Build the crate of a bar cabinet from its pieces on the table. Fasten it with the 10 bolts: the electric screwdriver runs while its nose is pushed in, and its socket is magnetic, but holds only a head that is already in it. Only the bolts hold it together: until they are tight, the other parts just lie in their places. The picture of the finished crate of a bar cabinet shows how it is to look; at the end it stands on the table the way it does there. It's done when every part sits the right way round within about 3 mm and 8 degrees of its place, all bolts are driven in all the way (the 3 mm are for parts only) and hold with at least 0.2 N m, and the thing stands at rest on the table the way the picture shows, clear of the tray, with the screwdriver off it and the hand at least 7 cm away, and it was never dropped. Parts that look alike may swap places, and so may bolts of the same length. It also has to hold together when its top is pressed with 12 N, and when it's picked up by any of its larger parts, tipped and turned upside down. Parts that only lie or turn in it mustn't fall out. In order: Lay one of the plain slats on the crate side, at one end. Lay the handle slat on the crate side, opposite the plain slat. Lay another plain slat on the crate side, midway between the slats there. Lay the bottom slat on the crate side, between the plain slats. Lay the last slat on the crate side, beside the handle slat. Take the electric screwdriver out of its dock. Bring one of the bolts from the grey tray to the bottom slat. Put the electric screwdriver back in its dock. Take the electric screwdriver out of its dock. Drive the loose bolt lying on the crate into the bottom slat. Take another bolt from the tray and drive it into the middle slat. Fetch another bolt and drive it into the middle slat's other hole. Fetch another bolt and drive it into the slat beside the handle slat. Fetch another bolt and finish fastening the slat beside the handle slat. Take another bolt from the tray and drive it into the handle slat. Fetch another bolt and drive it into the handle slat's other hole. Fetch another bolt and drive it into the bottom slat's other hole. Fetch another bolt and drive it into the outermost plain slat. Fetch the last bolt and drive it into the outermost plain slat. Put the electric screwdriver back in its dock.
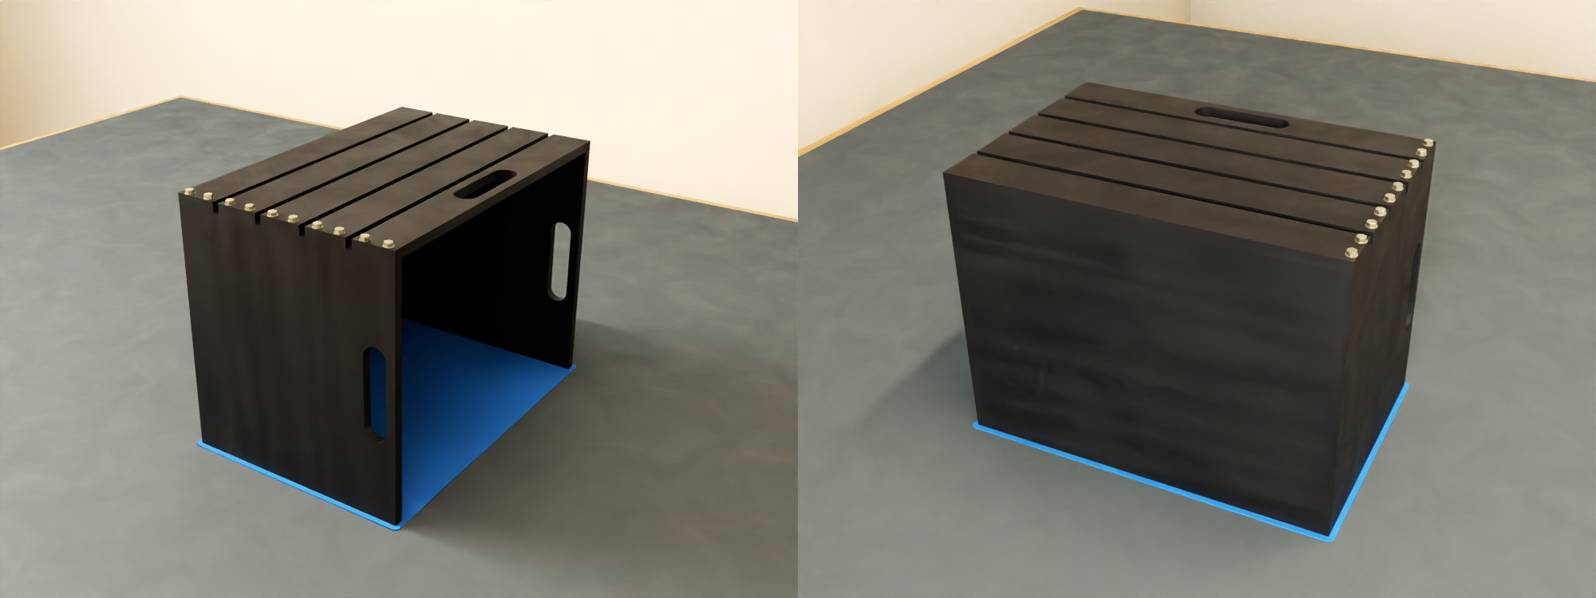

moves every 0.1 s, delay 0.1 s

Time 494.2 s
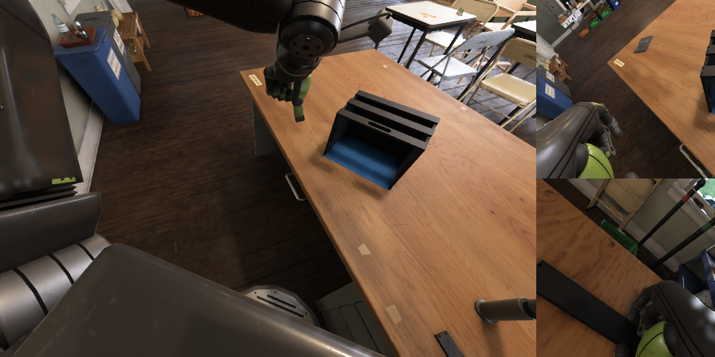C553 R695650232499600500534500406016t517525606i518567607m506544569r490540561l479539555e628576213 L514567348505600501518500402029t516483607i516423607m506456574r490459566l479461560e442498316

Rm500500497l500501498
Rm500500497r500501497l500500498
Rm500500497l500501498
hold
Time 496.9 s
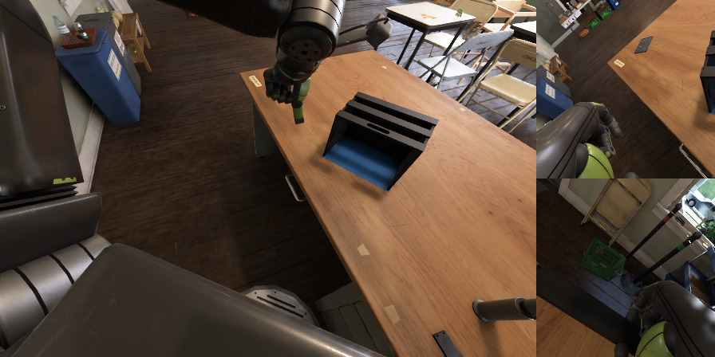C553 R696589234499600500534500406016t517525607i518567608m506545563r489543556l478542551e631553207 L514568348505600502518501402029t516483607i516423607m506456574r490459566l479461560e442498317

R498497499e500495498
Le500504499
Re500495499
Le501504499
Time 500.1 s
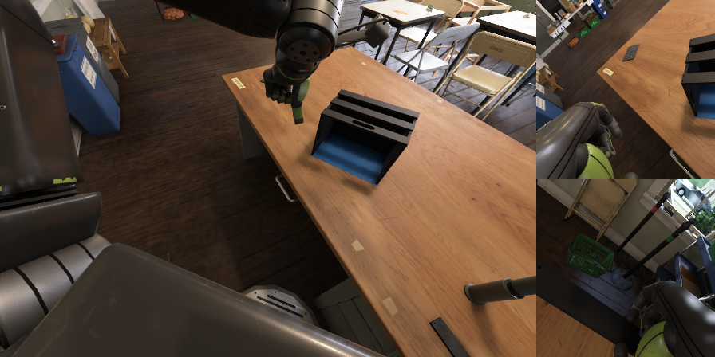C553 R694589233498600500534500406016t518525607i518567608m506545563r489543556l478542551e630552206 L514568349505600502518501402029t516483607i516423607m506456574r490459566l479461560e441499317

B511521431
B513523426
B514524422
B514525421
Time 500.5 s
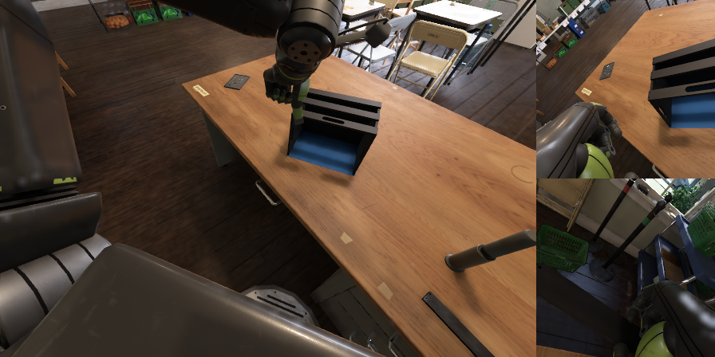C553 R695589233498600500534500406016t518525607i518567608m506545563r489543556l478542551e629552203 L514568349505600501518501402029t516483607i516423607m506456574r490459566l479461560e443499320

B514525418
B514525419
B513524422
B512523426
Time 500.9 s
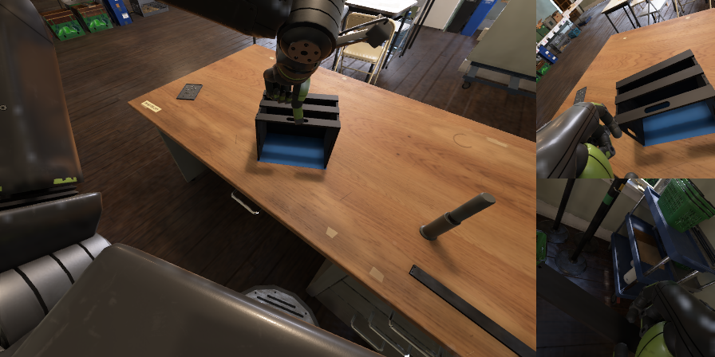C553 R695589233498600500534500406016t518525607i518567608m506545563r489543556l478542551e631552205 L514569348505600501518500402029t516483607i516423607m506456574r490459566l479461560e442499317

B512521431
B511519438
B509517446
B507514455
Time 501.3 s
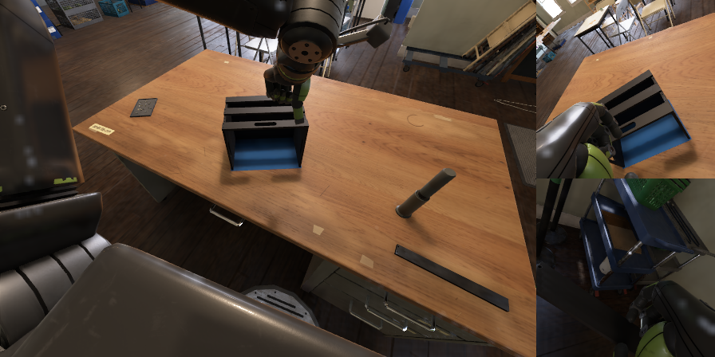C553 R695589233498600500534500406016t518525607i518567608m506545563r489543556l478542551e631552205 L514568348505600501518500402029t516483607i516423607m506456574r490459566l479461560e442499317

B505511464
B504508474
B502505485
B502503495
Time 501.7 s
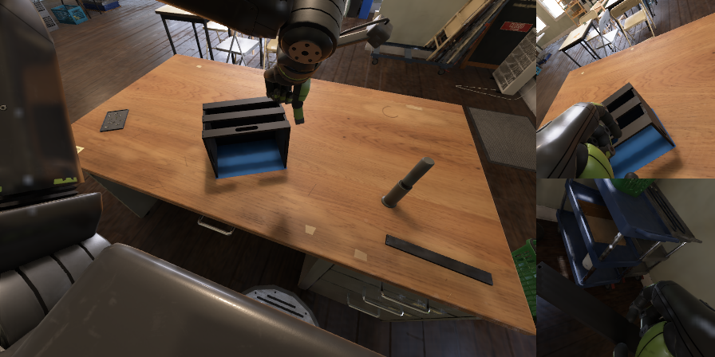C553 R695589233498600500534500406016t518525607i518567608m506545563r489543556l478542551e631552204 L514569348505600501518500402029t516483607i516423607m506456574r490459566l479461560e442499317

B506509500
B512521501
B519534500
Ri501491495 B525544501
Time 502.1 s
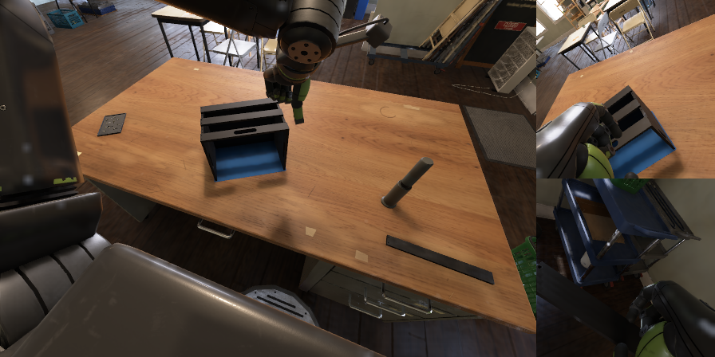C553 R694590234498600500534501406016t518525607i518567608m506545563r489543556l478542551e629552207 L513568349505600502518501402029t516483607i516423607m506456574r490459566l479461560e439499319

B529550501
B530553501
Rt499505498 B530552500
B527546500
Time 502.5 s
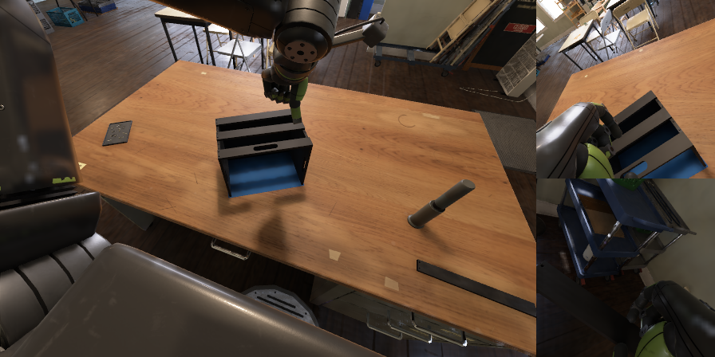C553 R694588233499600500534500406016t518525607i517567608m506545563r489543556l478542551e631552205 L513569349506600501518500402029t516483607i516423607m506456574r490459566l479461560e441499316

B522538500
B516528501
B509517500
hold
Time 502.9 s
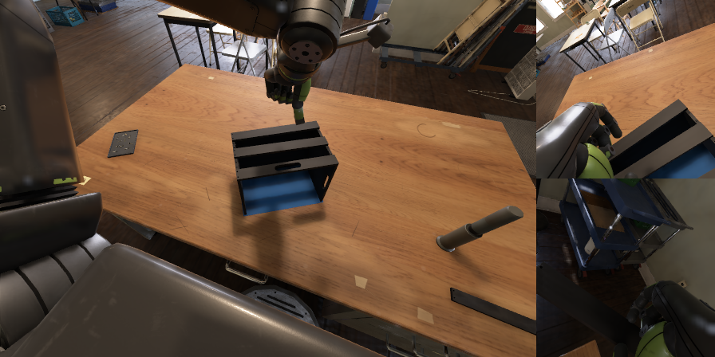C554 R695588232499600499534500406016t518525607i517566607m506545563r489543556l478542551e632552204 L514569348506600501518500402029t516483607i516423607m506456574r490459566l479461560e443498315

hold
hold
hold
Rt499506497
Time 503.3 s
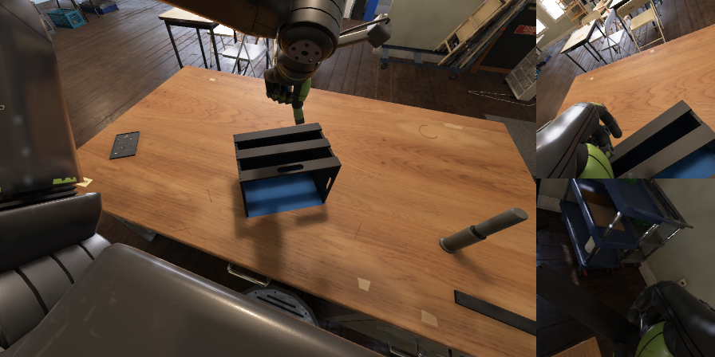C553 R695589232498600500534500406016t518525607i517566607m506545563r489543556l478542551e630552205 L514568348505600502518501402029t516483607i516423607m506456574r490459566l479461560e441498317

hold
hold
hold
Ri502491496
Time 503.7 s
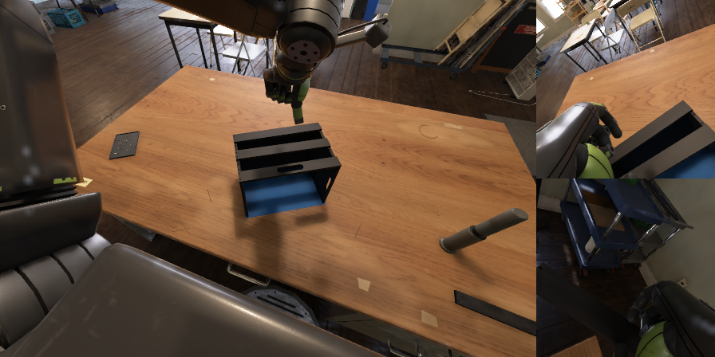C553 R695588233498600499534500406016t517525607i517567607m506545563r489543556l478542551e631552205 L514569348505600501518500402029t516483607i516423607m506456574r490459566l479461560e442499316

hold
hold
hold
hold
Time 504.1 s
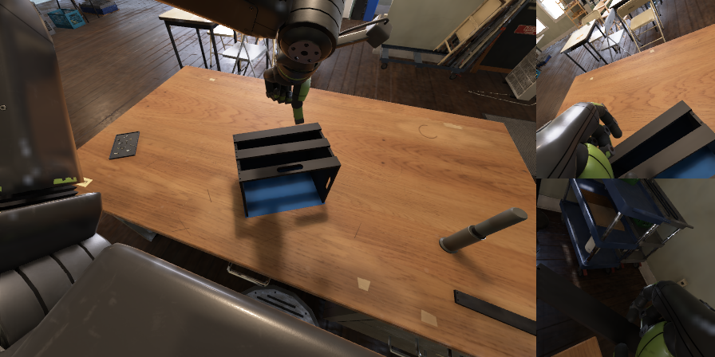C553 R695589233498600500534500406016t517525607i518567607m506545563r489543556l478542551e631552205 L514568348505600502518501402029t516483607i516423607m506456574r490459566l479461560e441499317

hold
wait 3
Ri501491496
hold
hold
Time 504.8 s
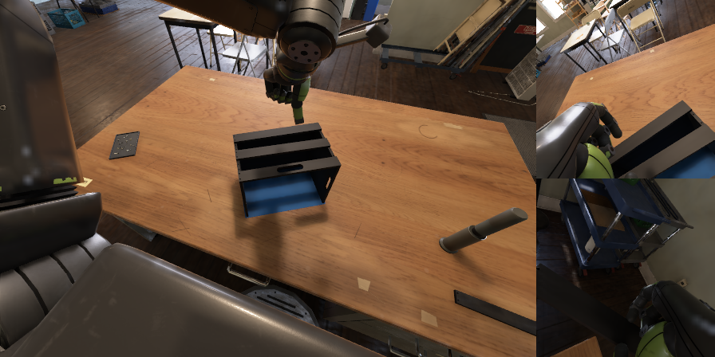C553 R695589233498600500534500406016t517525607i518567607m506545563r489543556l478542551e631552205 L514569348505600501518501402029t516483607i516423607m506456574r490459566l479461560e442499317

hold
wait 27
R498498502500499500500 L496499500
R496497509500497500500t499505498i501492497 L492500500500501500500
R492496520501493501500 L485500502500503500500
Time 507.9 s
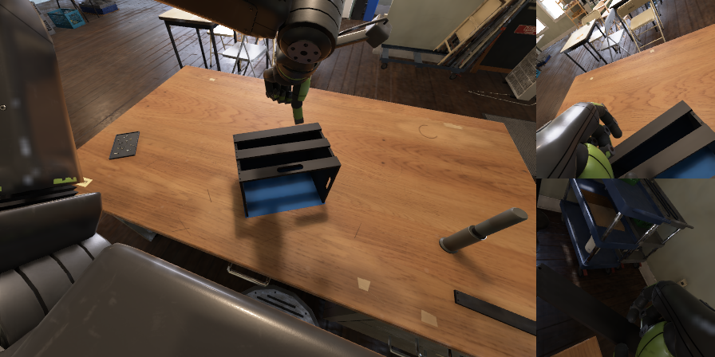C553 R695589233498600499535500406016t517525607i517567607m506545563r489543556l478542551e631552205 L514569348505600501518501402029t516483607i516423607m506456574r490459566l479461560e441499317

R488496533501488501500 L477500504500505501500
R485496544501484501500t500504498e502497516 L470500505500507501500
R483496550501482502500 L467500506500507501500
R483495552501482502500 L465500506500507501500
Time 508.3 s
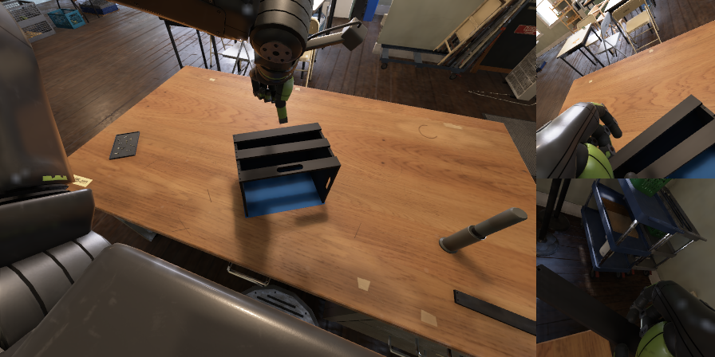C553 R691588246497600500549502413016t517525607i517567608m506545563r489543556l478542551e631552210 L505570350504600501511500401029t516483607i516423607m506456574r490459566l479461560e431501317

R483497551501482502500 L465502504500507501500
R483496549501482502500e501498525 L465500503500508501500
R484495548501482502500 L465500504500508501500e460528491
R484495548501482502500e499497527 L466500505500507501500
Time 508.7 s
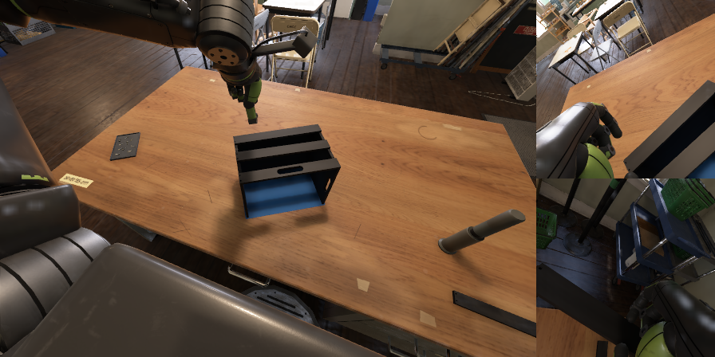C553 R684589268493600500571504429016t517525607i517567608m506545563r489543556l478542551e632553220 L491571352503600500500500400029t516483607i516423607m506456574r490459566l479461560e414508313

R482496548501481502500 L466502505499507502500e466530489
R479495548502481502500e497495525 L467499505500507501500e468532489
R474499545501482502500i501493497 L466503504499507501500
R469496542501482501500 L471499504500506501500
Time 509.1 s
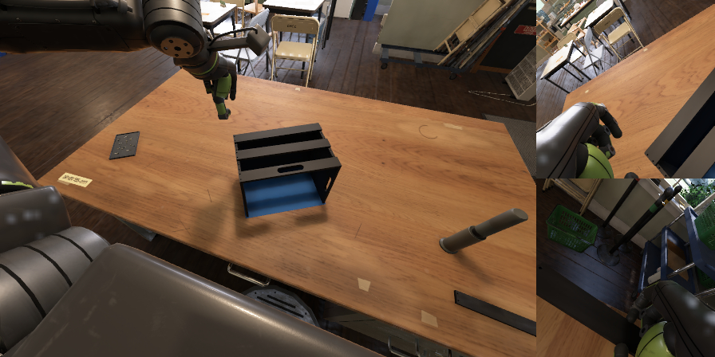C553 R677586289490599498587508452016t517525607i517567608m506545563r489543556l478542551e632551232 L477570354501600500489500401029t516483607i516423607m506456574r490459566l479461560e399520309

R465500540501482501500 L479500502500504501500
R463500539501482501500 L487500501500503501500
R462500539501482501500
R463501539501482501500e493498522
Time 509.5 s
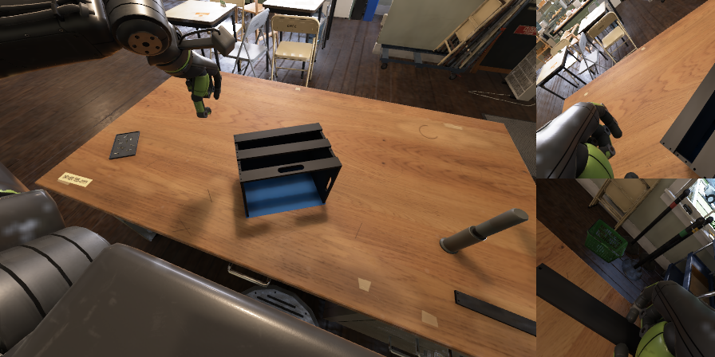C553 R663586307489599497597510477016t517525607i517567608m506545563r489543556l478542551e630551240 L468571356500600500482500402029t516483607i516423607m506456574r490459566l479461560e391527304

R464501539501482501500 Le501500501
R464501539501482501500e490499525
R463502539500482501500 Le500503500
R462498539501482501500e487497527
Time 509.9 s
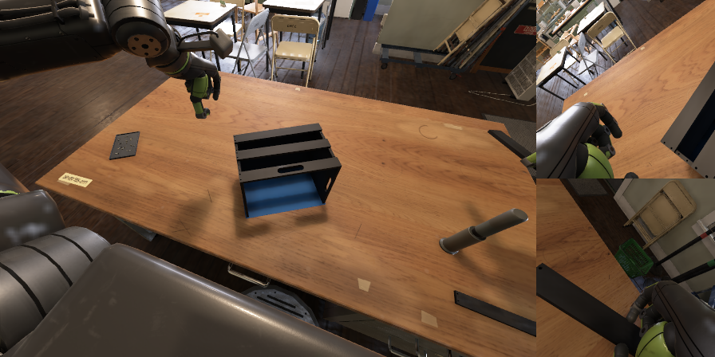C553 R647588324489599494599511503016t517525607i517567608m506545563r489543556l478542551e626552250 L467572356499600499481499402029t516483607i516423607m506456574r490459566l479461560e391528304

R460500535501482501500
R458496531502482501500
R454501525501482501500
R452499521501482501500
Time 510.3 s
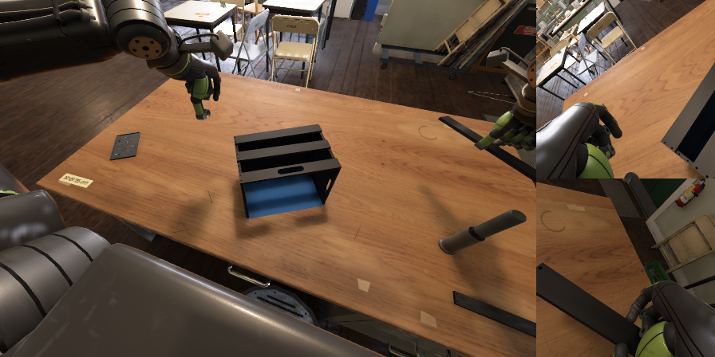C553 R630588340489599492595512530016t517525607i517567608m506545563r489543556l478542551e621552261 L467572356500600499481499402029t516483607i516423607m506456574r490459566l479461560e391528304

R450499520501482500500e489499516
R449499520502482500500
R450499520502482500500
R450499520501482501500
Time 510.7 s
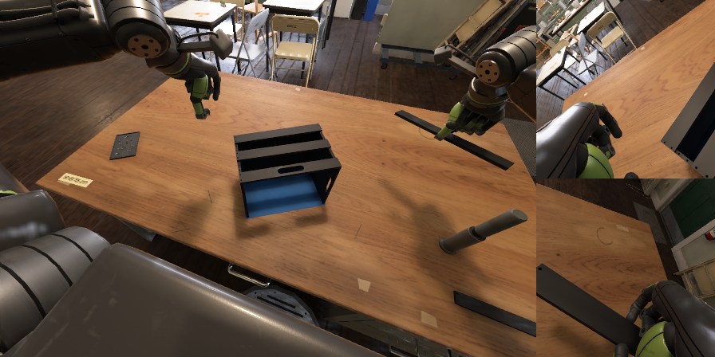C553 R609588349492599491583512554016t517525607i517567608m506545563r489543556l478542551e616552268 L467572356500600499481499402029t516483607i516423607m506456574r490459566l479461560e391528304

R450499519501483501500 L500499499
R450499519501482500500e481498520
R451498518502482500500
R451498515502482500500
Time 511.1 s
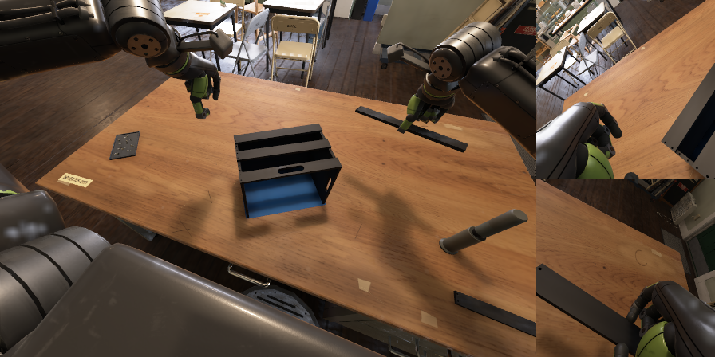C553 R587588358494599490566512574016t517525607i517567608m506545563r489543556l478542551e608552277 L467571356500600499481499402029t516483607i516423607m506456574r490459566l479461560e391528304

R449499510502483500500
R449500504502483500500
R448501500503482500500e485501511
R449501497503482500500
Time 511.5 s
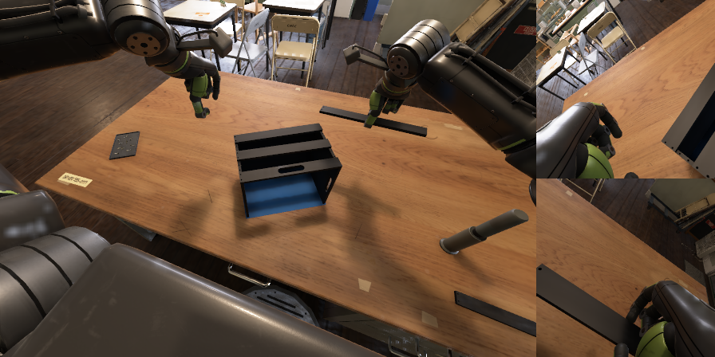C554 R566587363497600491544509589016t517525607i517567608m506545563r489543556l478542551e600553284 L467571356500600499481499402029t516483607i516423607m506456574r490459566l479461560e391528304

R447500496503482500500
R447500496502483501500t499504498
R447501496502483500500
R447503495503483500500e478501511
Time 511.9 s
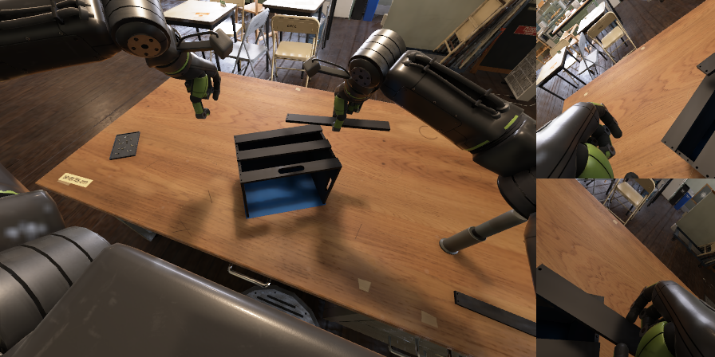C553 R543589363499600494519506598016t517525607i517567608m506545563r489543556l478542551e593554288 L467572356500600499481499402029t516483607i516423607m506456574r490459566l479461560e391528304

R446503494503482500500 Le500502500
R450503495503483500500e476502511
R456508495502485500500
R466506496502489501500
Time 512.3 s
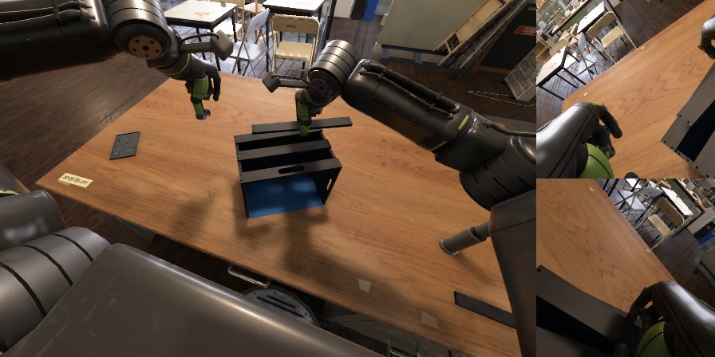C554 R520590361501600497493503600016t517525607i517567608m506545563r489543556l478542551e583554293 L467571356500600499481499402029t516483607i516423607m506456574r490459566l479461560e391528304

R480514496501493501500
R493517497
R499513498
R500507499
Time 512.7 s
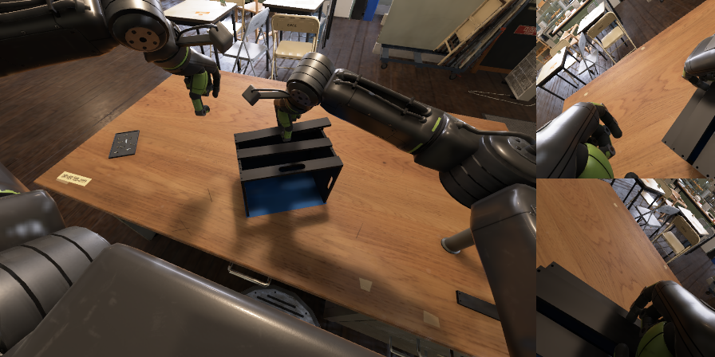C553 R510595361501600499482501598016t517525607i517567608m506545563r489543556l478542551e579557295 L468570356500600499481499402029t516483607i516423607m506456574r490459566l479461560e392527304

R500503499
hold
hold
hold
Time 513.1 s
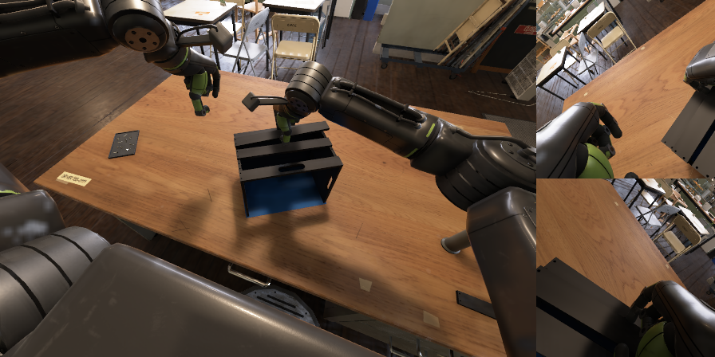C553 R510597361500600499482501598016t517525607i517567608m506545563r489543556l478542551e579558295 L468570356500600499481499402029t516483607i516423607m506456574r490459566l479461560e392527304

hold
hold
hold
hold
hold
hold
hold
hold
hold
hold
hold
hold
hold
hold
hold
hold
hold
hold
hold
hold
hold
Rt500504498
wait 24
R501499498
R501500498499499502500
R501501498498499504500
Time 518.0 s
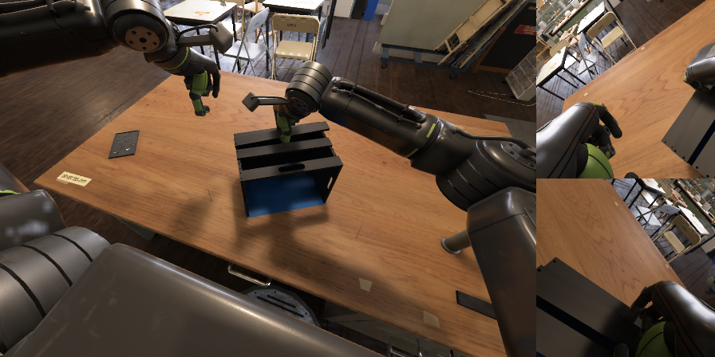C554 R510597361500600499482501598016t517525607i517567608m506545563r489543556l478542551e579558294 L468570356500600499481499402029t516483607i516423607m506456574r490459566l479461560e392527304

R501502498498500506500
R502503497498500506500
R502503497498499506500
R501502498499499506500
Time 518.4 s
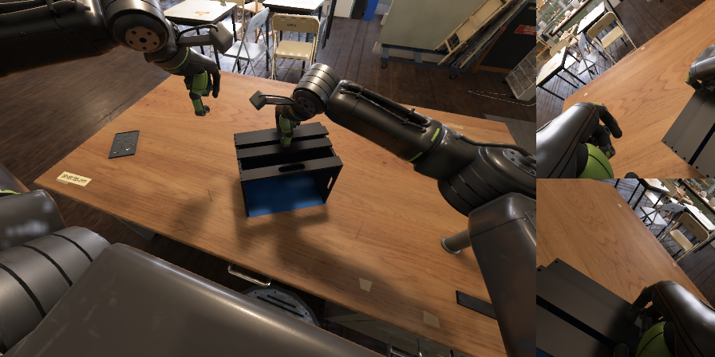C554 R510599360492600496481503598016t517525607i517567608m506545563r489543556l478542551e581561293 L468570356500600499481499402029t516483607i516423607m506456574r490459566l479461560e392527304

R501502498499500505500
hold
R501500499
hold
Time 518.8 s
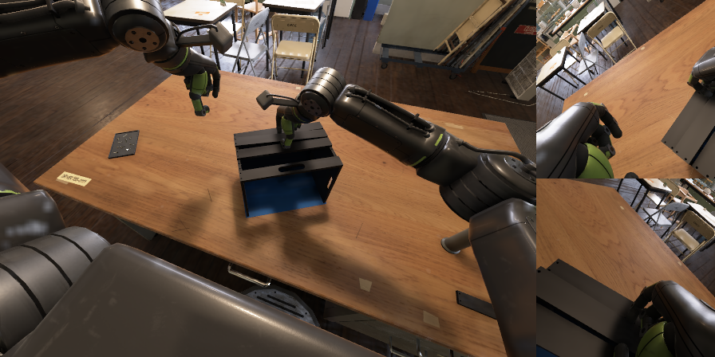C553 R510600360487599495481503598016t517525607i517567608m506545563r489543556l478542551e583563292 L468570356500600499481499402029t516483607i516423607m506456574r490459566l479461560e391527304

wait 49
R501499499
R501499500500500501500
hold
R501499499500499501500
hold
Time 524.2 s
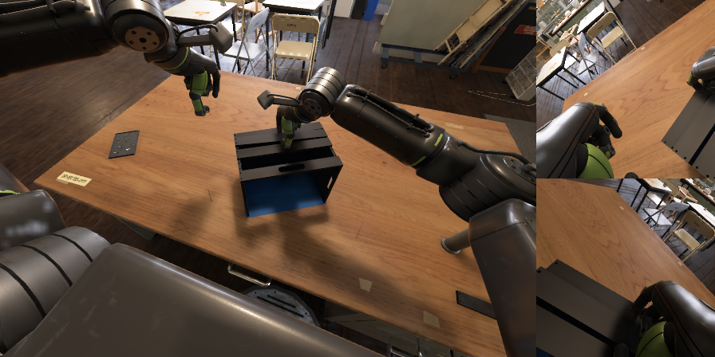C553 R510600360486599494480503598016t517525607i517567608m506545563r489543556l478542551e583564292 L468570356500600499481499402029t516483607i516423607m506456574r490459566l479461560e392527304

R500499499500499500500
R500499499
R500499499500500501500
R501499499500501501500
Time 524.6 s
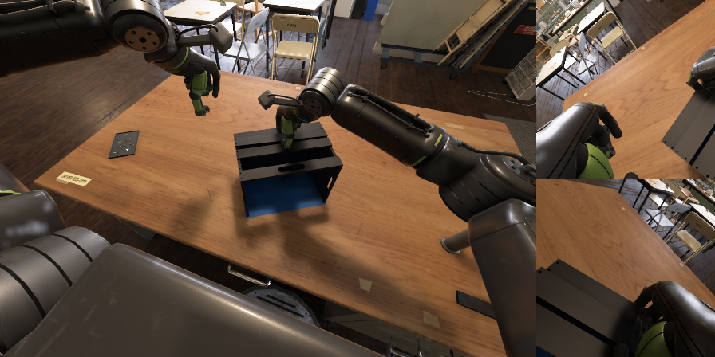C553 R510600360486599494479503598016t517525607i517566608m506545563r489543556l478542551e583564292 L468570356500600499481499402029t516483607i516423607m506456574r490459566l479461560e392527304

R501499499500501501500
hold
hold
hold
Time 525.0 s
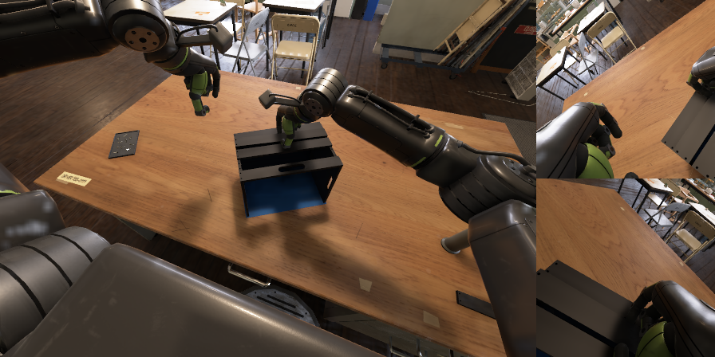C553 R510600360485599494480503598016t517525607i517566607m506545563r489543556l478542551e583564292 L468570356500600499481499402029t516483607i516423607m506456574r490459566l479461560e392527304

hold
hold
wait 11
Rt500504497
hold
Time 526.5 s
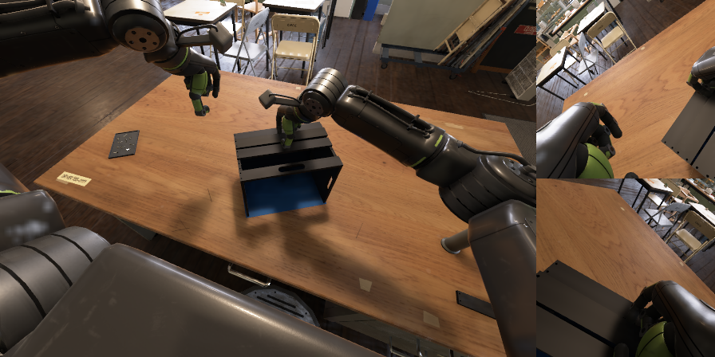C553 R510600360485599494480503598015t517525607i517566607m506545563r489543556l478542551e583564292 L468570356500600499481499402029t516483607i516423607m506456574r490459566l479461560e392527304

hold
hold
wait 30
R501498498499500500500
R501498498498500501500t499504497
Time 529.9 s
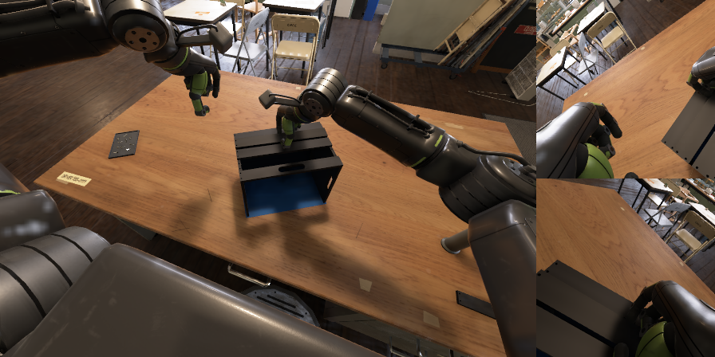C553 R510600360485599494480503598015t517525607i517566607m506545563r489543556l478542551e583564292 L468570356500600499481499402029t516483607i516423607m506456574r490459566l479461560e392527304

R501498498496500502500t500505498i501492498
R501498499495500502500e496496502
R500498498495500502500
R501498498495500502500
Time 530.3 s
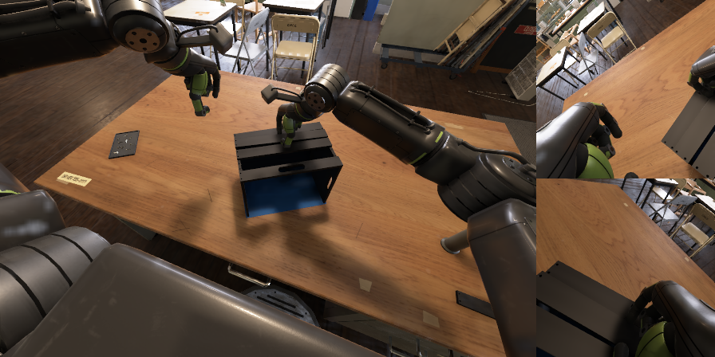C554 R510600360482598488480508598015t518525607i517566608m506545563r489543556l479542551e582564292 L468570356500600499481499402029t516483607i516423607m506456574r490459566l479461560e392528304

R501498498496500501500
R501498499498500501500
hold
hold
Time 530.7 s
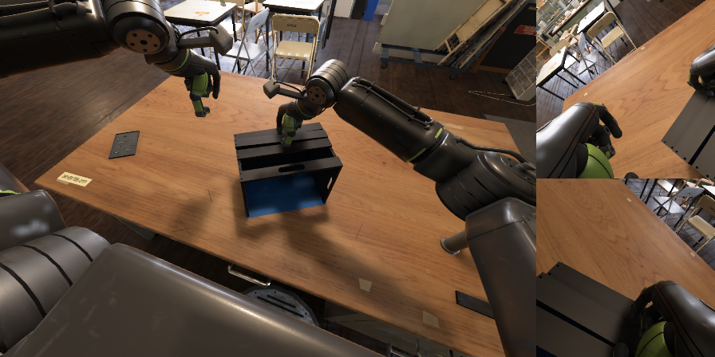C554 R510600360480597483480513597015t518525607i517566608m506545563r489543556l479542551e581563293 L468570356500600499481499402029t516483607i516423607m506456574r490459566l479461560e392528304

R500498499500500500500
hold
hold
R501499498
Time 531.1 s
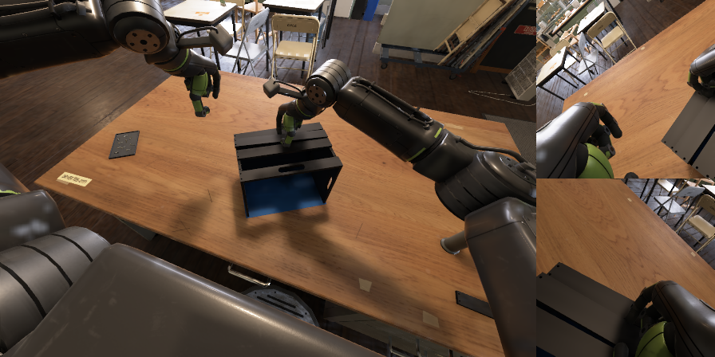C554 R510600360480597483480513597015t518525607i517566608m506545563r489543556l479542551e581563293 L468570356500600499481499402029t516483607i516423607m506456574r490459566l479461560e391528304

hold
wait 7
Ri502492496
hold
hold
